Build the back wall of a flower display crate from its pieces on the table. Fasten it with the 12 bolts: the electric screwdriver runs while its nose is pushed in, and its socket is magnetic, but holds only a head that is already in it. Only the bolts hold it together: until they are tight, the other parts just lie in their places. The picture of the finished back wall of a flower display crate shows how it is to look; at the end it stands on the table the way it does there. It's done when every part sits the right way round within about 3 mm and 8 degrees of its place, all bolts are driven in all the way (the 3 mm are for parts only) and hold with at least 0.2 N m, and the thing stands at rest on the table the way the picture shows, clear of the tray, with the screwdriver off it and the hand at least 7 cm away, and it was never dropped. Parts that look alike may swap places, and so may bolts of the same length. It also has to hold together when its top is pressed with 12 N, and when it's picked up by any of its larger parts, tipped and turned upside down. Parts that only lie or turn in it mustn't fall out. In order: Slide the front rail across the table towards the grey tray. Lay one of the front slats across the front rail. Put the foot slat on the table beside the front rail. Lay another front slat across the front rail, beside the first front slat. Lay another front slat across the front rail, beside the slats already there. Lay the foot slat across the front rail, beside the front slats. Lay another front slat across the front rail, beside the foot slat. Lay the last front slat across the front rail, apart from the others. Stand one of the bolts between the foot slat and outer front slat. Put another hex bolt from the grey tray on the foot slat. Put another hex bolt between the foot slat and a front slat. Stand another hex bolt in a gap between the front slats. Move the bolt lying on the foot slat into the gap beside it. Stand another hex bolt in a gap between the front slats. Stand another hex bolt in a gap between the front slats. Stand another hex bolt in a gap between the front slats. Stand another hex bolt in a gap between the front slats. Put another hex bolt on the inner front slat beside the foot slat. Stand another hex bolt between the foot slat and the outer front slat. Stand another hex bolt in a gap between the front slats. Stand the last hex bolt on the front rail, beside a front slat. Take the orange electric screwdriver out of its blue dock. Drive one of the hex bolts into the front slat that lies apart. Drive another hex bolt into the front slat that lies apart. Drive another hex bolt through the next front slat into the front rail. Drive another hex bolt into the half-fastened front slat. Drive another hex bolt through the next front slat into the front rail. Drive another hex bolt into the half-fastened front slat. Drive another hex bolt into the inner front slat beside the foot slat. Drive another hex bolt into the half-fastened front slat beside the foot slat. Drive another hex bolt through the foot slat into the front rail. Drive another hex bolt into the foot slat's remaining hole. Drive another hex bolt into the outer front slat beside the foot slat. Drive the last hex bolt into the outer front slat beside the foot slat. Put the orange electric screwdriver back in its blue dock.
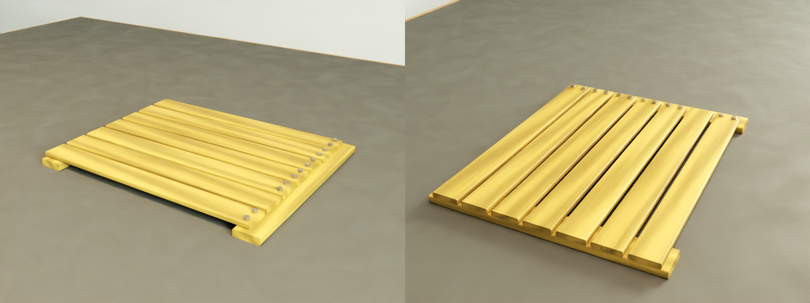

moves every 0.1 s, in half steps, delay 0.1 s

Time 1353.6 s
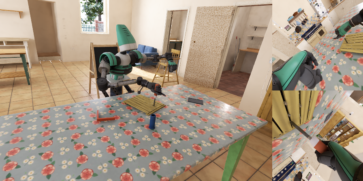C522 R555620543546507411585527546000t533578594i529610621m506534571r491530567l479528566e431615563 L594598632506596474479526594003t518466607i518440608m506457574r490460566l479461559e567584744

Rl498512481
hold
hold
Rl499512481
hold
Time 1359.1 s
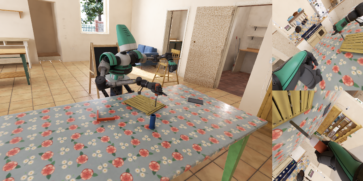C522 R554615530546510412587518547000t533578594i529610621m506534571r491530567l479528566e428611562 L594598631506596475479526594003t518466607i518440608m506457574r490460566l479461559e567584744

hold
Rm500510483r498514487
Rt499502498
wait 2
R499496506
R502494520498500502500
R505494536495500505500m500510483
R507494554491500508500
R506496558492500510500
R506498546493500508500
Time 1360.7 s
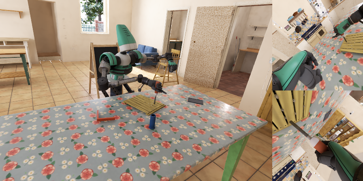C522 R556614543545507411585528545000t533578594i529610621m505534571r491530567l479528566e432613563 L594598631506596475479526594003t518466607i518440608m506457574r490460566l479461559e567584744

hold
hold
Rm500510483
hold
hold
hold
hold
Rt500502499
hold
Rm500510483
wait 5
Rm501510483
hold
hold
hold
hold
Rm500510483
hold
hold
hold
R498500502
R498506502
R496512501m500510483
R496516499
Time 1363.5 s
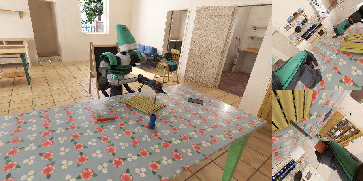C522 R556615543545506411585528545000t533578595i529610621m506534571r491530567l479528566e432613563 L594598631506596474479526594003t518466607i518440608m506457574r490460566l479461559e567584744

R495516497
R497512496
R498510498
R498510498m499510483
R498512498r498514487
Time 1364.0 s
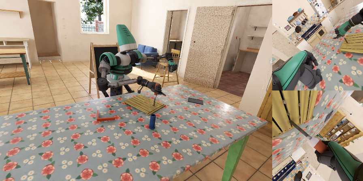C522 R555619543545506411585528545000t533578595i529610621m506534571r491530567l479528566e431615563 L594598631506596475479526594003t518466607i518440608m506457574r490460566l479461559e567584744

R500514498t500502498
R495514495504500497500
R487514488509500492500
R482512483514500487500m500510483
R482512481514500487500
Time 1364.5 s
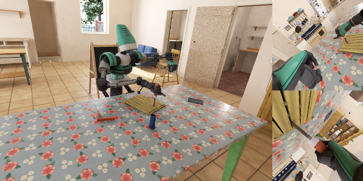C522 R554620542545508411585525545000t533578595i529610621m505534571r491530567l479528566e429616564 L594598632506596474479526594003t518466607i518440608m506457574r490460566l479461559e567584744

R482514481514500487500
R482514481514500487500m501510483
R485514485512500489500
hold
hold
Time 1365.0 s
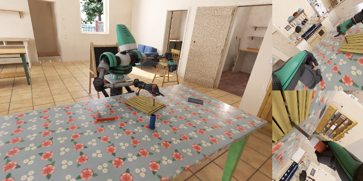C522 R549621537547514413588507548000t533578595i529610621m506534571r491530567l479528566e423617565 L594598632506596474479526594003t518466607i518440608m506457574r490460566l479461559e567584744

hold
hold
hold
hold
hold
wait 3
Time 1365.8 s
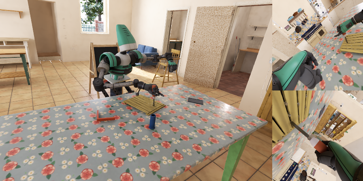C522 R549621536547515413588506548000t533578595i529610621m506534571r491530567l479528566e422617565 L594598632506596474479526594003t518466607i518440608m506457574r490460566l479461559e567584744

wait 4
Rm500510482
hold
hold
Rl500512481
Rt499501498
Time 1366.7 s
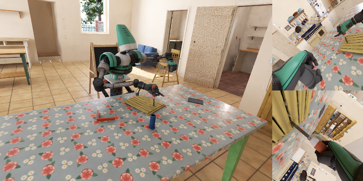C522 R549621537547515413588506548000t533578595i529610621m505534571r491530567l479528566e422617565 L594598632506596474479526594003t518466607i518440608m506457574r490460566l479461559e567584744

hold
hold
Rt500501499
Rt500501500
R500508502m500510483l499512481
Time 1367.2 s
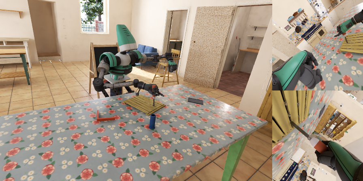C522 R549621537547515413588506548000t532578593i529610621m505534571r491530567l479528566e422617565 L594598632506596474479526594003t518466607i518440608m506457574r490460566l479461559e567584744

R501502504498500502500
R503496505496500503500r499514487
R506488507495500505500
R508482511493500506500
R509474514491500508500
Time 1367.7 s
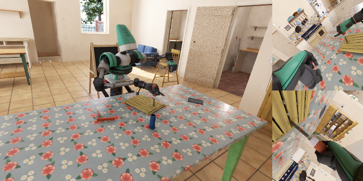C522 R550619537546514412587510548000t533578595i529610621m505534571r492530567l479528566e423616564 L594598631506597475479526594003t518466607i518440608m506457574r490460566l479461559e567584744

R508474509491500508500t500502499
R510476498493500508500
R510486481497500505500
R511492463498500502500
R508498460
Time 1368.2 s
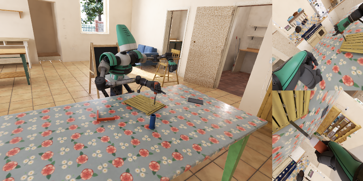C522 R553614536546510412587518547000t533578595i529610621m505534571r492530567l479528566e427613562 L594598631506596474479526594003t518466607i518440608m506457574r490460566l479461559e567584744

R506498468r498514488
R502500481
Rt500502498
hold
Rl498512481
